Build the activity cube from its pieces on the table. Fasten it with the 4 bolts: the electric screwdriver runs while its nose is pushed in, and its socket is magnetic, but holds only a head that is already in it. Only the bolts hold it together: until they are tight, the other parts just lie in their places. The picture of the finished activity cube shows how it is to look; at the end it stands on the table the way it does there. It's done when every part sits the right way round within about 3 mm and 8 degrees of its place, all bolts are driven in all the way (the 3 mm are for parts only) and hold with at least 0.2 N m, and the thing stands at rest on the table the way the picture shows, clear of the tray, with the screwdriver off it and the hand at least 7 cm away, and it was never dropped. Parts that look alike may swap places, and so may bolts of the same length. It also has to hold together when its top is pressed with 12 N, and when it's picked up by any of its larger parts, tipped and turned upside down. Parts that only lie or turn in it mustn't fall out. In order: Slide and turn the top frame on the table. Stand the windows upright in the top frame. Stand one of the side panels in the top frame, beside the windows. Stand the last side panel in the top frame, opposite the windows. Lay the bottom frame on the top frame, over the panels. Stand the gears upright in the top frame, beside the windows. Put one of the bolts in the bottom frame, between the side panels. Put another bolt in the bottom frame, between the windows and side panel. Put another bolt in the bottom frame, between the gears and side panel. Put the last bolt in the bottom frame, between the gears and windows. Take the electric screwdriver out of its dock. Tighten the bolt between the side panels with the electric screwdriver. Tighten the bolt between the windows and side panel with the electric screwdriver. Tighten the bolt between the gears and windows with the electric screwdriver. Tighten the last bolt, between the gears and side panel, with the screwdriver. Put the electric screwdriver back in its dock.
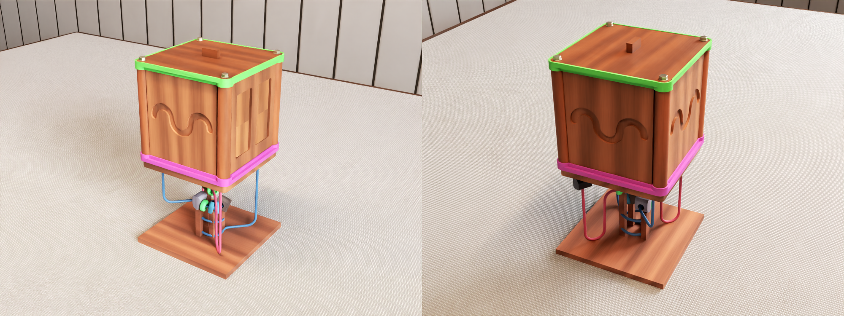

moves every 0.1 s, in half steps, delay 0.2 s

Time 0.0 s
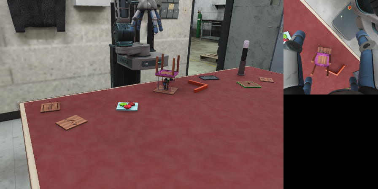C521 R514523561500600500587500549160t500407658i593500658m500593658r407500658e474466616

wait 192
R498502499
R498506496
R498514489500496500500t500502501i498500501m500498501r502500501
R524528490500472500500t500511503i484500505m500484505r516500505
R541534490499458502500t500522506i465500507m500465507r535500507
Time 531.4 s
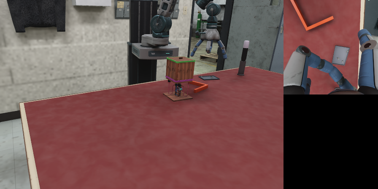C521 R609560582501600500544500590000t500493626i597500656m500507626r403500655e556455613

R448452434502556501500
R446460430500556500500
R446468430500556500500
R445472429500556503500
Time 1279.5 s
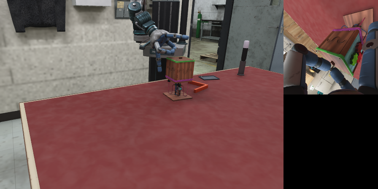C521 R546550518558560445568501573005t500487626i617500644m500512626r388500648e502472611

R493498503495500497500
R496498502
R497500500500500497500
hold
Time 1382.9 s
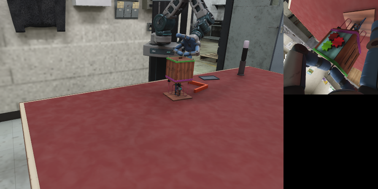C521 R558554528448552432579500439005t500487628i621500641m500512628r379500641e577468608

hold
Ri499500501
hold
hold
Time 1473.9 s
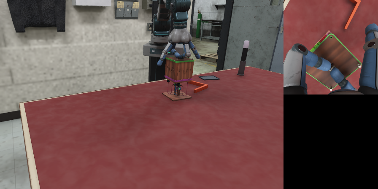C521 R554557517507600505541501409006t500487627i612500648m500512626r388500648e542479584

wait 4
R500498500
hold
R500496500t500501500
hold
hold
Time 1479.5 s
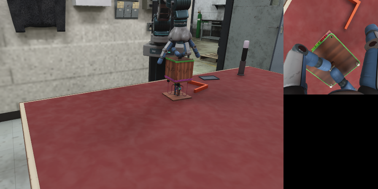C521 R554555517506600505541502409005t500488627i611500648m500512626r389500648e543478584

R503496510499486502500
R503498510499482502500
R504500512499480502500
R502500514498480503500
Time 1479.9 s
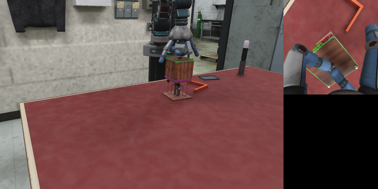C521 R555554519505600504550501413005t500488627i611500648m500512626r389500648e543476586

R504500512497478505500
R504500512494478505500
R504500512494480505500
R504500512494482505500
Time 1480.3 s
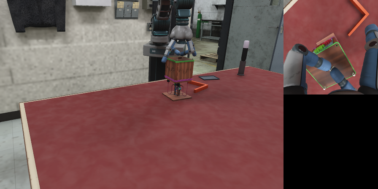C521 R555554521502600503563501422005t500488627i611500648m500512626r389500648e544473589

R505502511493482507500
R503502510493482510500
R503500510493486510500
R501500508493490507500
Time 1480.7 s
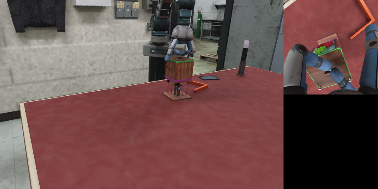C521 R556555523498600498572500431005t500488627i611500648m500512626r389500648e546469593

R501500506493492507500
R500500503493494507500
R502498501491498509500
R500498500490500508500
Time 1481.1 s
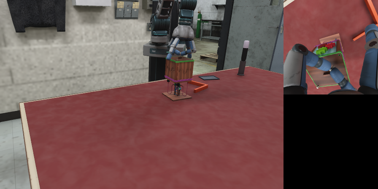C521 R556555525492599492578501437005t500488627i611500648m500512626r389500648e548467597

R500498500491500506500
R500498500491500506500
R500500500493500507500
R500498500493500507500
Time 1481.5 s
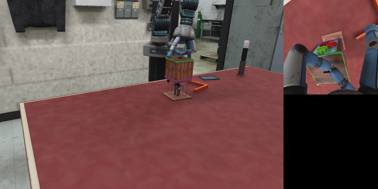C521 R556554525487598485579501438005t500488627i611500648m500512626r389500648e550465600

R500498500491500506500
R500498500491500506500
R500498500493500507500
R498498499491500509500
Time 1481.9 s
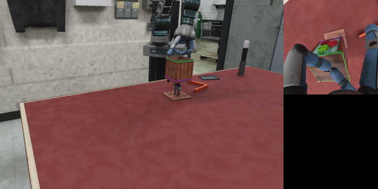C521 R555554525483596480579501438005t500488627i611500648m500512626r389500648e551463602

R500498500490500508500
R500498500491500506500
R500500500491500506500
R500500500493500507500
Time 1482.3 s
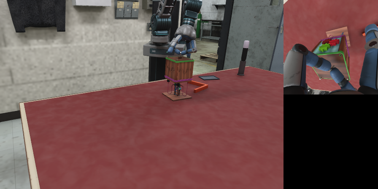C521 R555553524477593473579501438005t500488627i611500648m500512626r389500648e553462604

R500498500493500507500
R500498500491500506500
R500498500491500506500
R500498500491500506500
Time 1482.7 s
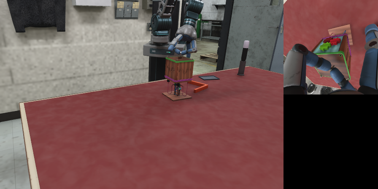C521 R555553524473591468579501438005t500488627i611500648m500512626r389500648e555462605

R500498500491500506500
R500498500493500507500
R499500502491500509500
R500500500490500508500
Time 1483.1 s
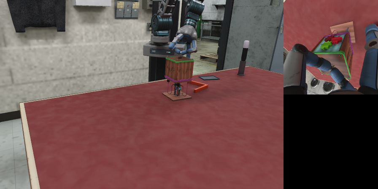C521 R555553524470587462579500438005t500488627i611500648m500512626r389500648e556461607

R500498500491500506500
R500498500491500506500
R500498500493500507500
R500498500493500507500
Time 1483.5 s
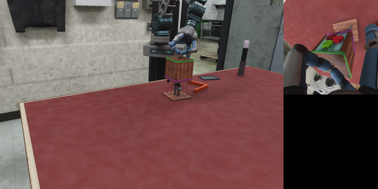C521 R555552524465583456579501438005t500488627i611500648m500512626r389500648e558461608

R500500500491500506500
R500500500491500506500
R500498500491500506500
R500498500493500507500
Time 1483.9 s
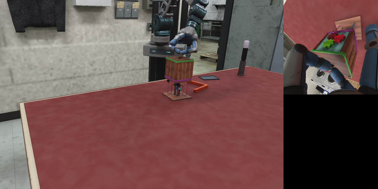C521 R555552523461578451579500438005t500488627i611500648m500512626r389500648e561461608

R499498502491500509500
R500498500490500508500
R500498500491500506500
R500498503491500506500
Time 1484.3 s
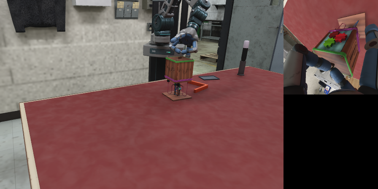C521 R554551523457572446579501438005t500488627i611500648m500512626r389500648e563462608

R502500504491500506500
R502500504493500507500
R502498504494500505500
R501498508494500505500
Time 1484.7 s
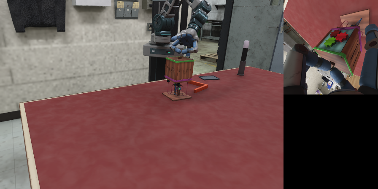C521 R555551524454567441579500438005t500488627i611500648m500512626r389500648e566462609

R503498510491500506500
R503498510491500506500
R504500508494500505500
R503498510494500505500
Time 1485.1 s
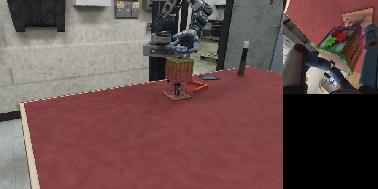C521 R555551525451561438579500439005t500488627i611500648m500512626r389500648e569463609

R503500510494500505500
R503500507494500505500
R501500506495500504500
R501498506496500502500
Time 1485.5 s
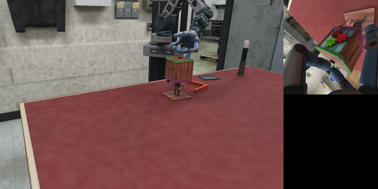C521 R556550527449556435579500439005t500488627i611500648m500512626r389500648e572464610

hold
R502500501499500502500
hold
hold
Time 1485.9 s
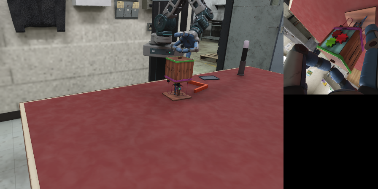C521 R556550528448554434579500439005t500488627i611500648m500512626r389500648e574464610

hold
hold
Re509496501
hold
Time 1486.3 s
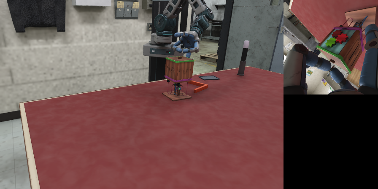C521 R556550528448554433579500439005t500488627i611500648m500512626r389500648e574464610

hold
hold
hold
hold
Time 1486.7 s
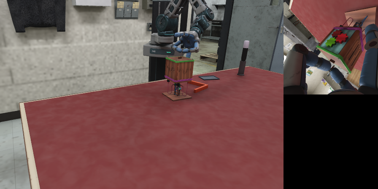C521 R556550528448554433579501439005t500488627i611500648m500512626r389500648e575464610

hold
hold
hold
hold
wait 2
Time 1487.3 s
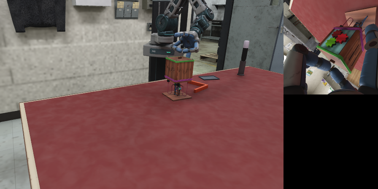C521 R556550528448554433579500439005t500488627i611500648m500512626r389500648e575464610

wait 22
R500500500500502500500
R498504499501504498500
R498506499500504500500
R497506500499502502500
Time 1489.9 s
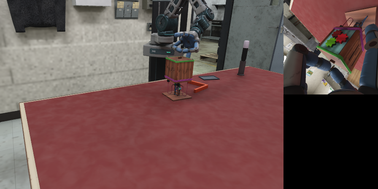C521 R556550528448554434579500438005t500488627i611500648m500512626r389500648e576464610

R500504500
R500506500500500500500
R500506500
R500506500
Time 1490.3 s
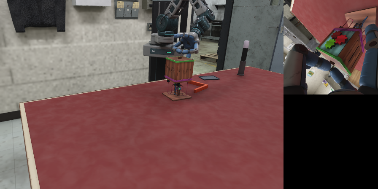C521 R556551528447553435578501437005t500488627i611500648m500512626r389500648e577465609

R500504500497500500500
R500504500
R500504500
R500504500503500500500
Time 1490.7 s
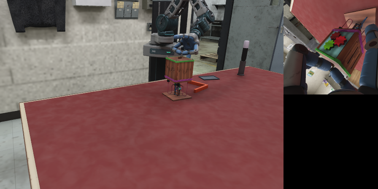C521 R556553528446553434578500437005t500488627i611500648m500512626r389500648e577466608

R499504502
hold
R500502500
hold
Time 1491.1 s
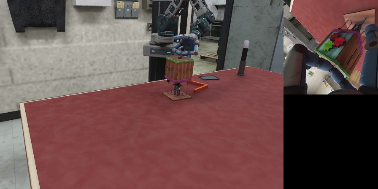C521 R556553528447554435578500437005t500488627i611500648m500512626r389500648e578466608

hold
hold
hold
hold
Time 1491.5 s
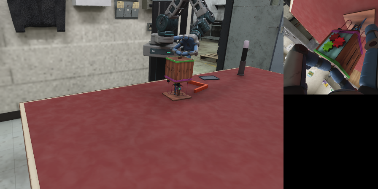C521 R556554528447554435578500437005t500488627i611500648m500512626r389500648e578466607

hold
hold
hold
hold
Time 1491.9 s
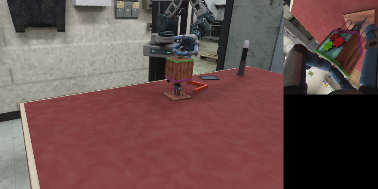C521 R556554528447554435578500437005t500488627i611500648m500512626r389500648e578466608

hold
hold
hold
hold
